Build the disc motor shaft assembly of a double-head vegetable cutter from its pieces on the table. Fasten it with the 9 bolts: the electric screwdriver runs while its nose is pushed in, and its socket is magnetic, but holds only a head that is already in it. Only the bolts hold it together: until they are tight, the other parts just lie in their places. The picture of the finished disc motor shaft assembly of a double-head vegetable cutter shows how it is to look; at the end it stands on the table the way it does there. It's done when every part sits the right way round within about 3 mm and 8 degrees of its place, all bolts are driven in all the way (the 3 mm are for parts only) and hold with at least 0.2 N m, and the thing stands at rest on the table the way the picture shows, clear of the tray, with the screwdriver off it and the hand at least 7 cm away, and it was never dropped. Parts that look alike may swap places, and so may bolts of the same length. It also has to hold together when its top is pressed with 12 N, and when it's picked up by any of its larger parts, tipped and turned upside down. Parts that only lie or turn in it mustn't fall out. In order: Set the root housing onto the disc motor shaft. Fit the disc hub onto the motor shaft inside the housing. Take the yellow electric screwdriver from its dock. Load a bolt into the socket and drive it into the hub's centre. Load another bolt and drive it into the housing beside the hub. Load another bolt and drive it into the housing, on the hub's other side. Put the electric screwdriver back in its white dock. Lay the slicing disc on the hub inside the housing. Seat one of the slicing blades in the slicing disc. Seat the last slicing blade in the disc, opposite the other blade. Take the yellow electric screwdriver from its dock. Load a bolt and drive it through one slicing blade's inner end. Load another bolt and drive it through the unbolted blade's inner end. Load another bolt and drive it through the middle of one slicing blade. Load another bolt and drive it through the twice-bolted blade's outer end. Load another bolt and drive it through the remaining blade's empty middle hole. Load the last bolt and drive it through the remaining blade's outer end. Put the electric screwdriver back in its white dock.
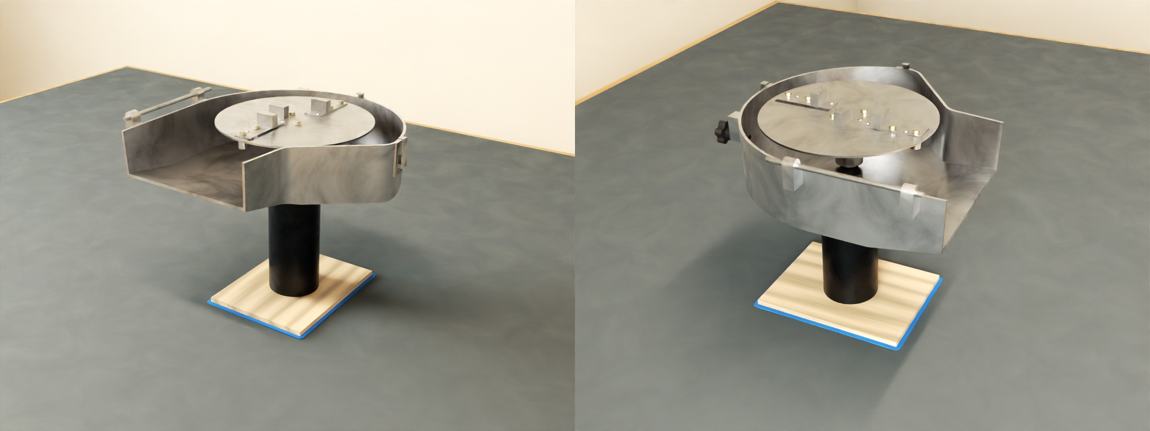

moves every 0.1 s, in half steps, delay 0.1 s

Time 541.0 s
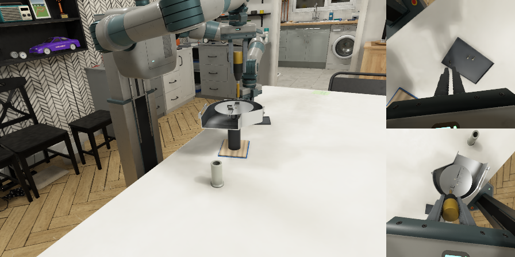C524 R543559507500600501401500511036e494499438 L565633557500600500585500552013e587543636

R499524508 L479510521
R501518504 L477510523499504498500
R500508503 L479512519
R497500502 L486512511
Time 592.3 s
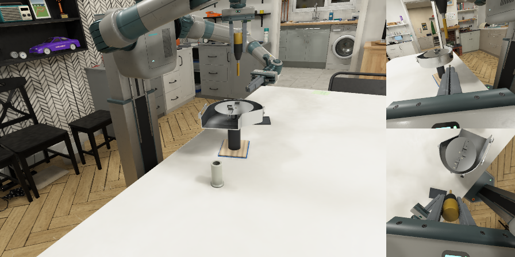C524 R549545539500600501401500511036e509485463 L562591552432519429428500570002e572544669

L494496499
hold
hold
hold
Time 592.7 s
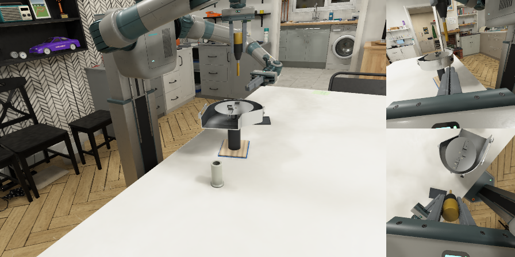C524 R549545539500600501401500511036e509485463 L562590552431516429428500569002e572544669

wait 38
R501498504500508500500
R510502510500518500500
R521508517500534500500
R531512524499546498500
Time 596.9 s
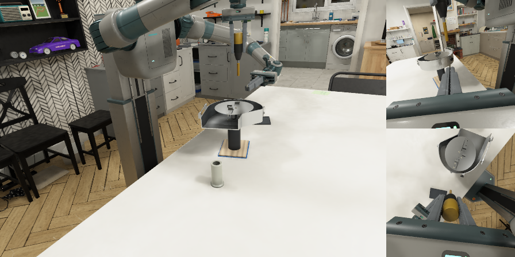C524 R549545539500600501401500514036e510485464 L562590552431516429428500570002e572545669

R536518528499554498500
R539520531499558498500
R539524531500560497500
R537526529500560497500
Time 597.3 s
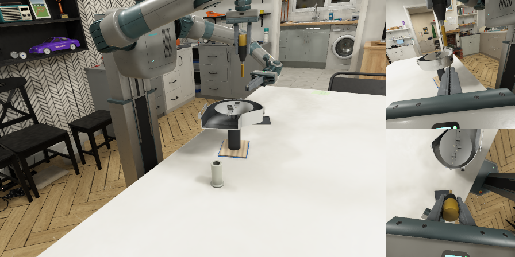C524 R555548544500600500409500541036e513485470 L562590552431516429428500570002e572545669

R532528526500554497500
R526530521500544500500
R515526513500530500500
R506522508
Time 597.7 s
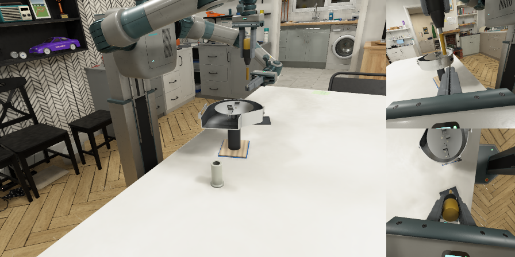C524 R561553548500600500426500567036e516486476 L562590552431516429428500570002e572544669

R500512503
hold
hold
hold
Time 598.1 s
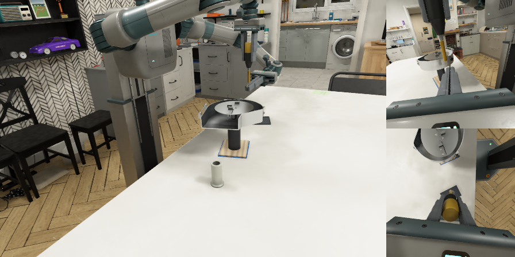C524 R563557549500600500431500572036e517488477 L562590552431516429428500570002e572544669

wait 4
R495500504
R491506512
R491512517
R491512517
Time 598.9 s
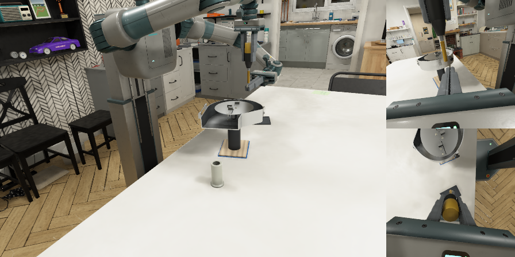C524 R562557550500600500431500572036e517488478 L562590552431516429428500570002e572545669

R494508512
R496506505502502499500 L497496500
hold
R496500501
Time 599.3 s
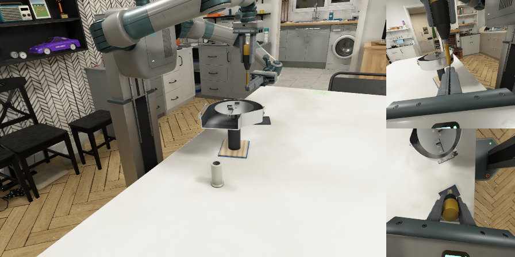C524 R562559552500600500431500572036e518489479 L562590552431516429428500570002e572544669

R494498499
R492498499 L497498500
R495498496
R496498495
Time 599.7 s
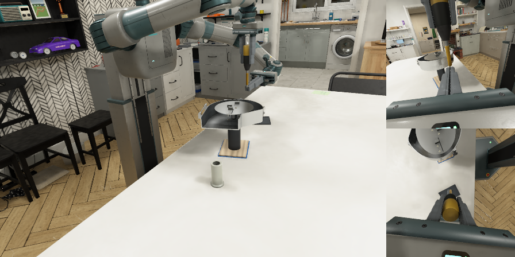C524 R562560552501600501431500573036e518489479 L562590552431516429428500570002e572544669

R500498497
hold
R500498503
R495498504
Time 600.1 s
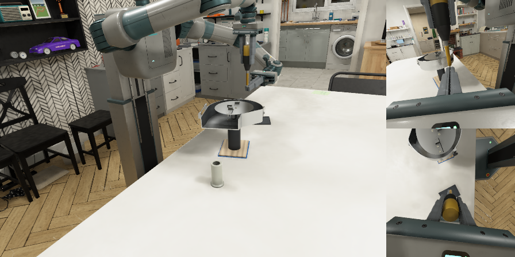C524 R562560552501600501431500573036e518490478 L562590552431516429428500570002e572544669

hold
R493496500
R493496498
R496498498
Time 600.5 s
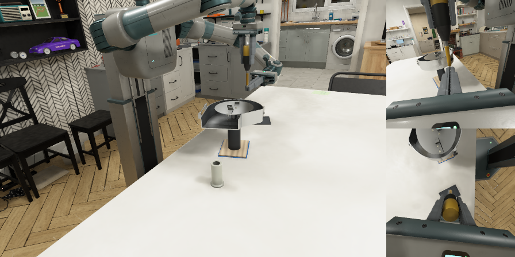C524 R562560552501600500431501573036e518489479 L562590552431516429428500570002e572544669

R496498498501480502500
R497498500501448502500
R496498501500416500500
R496496501500398500500e504516502
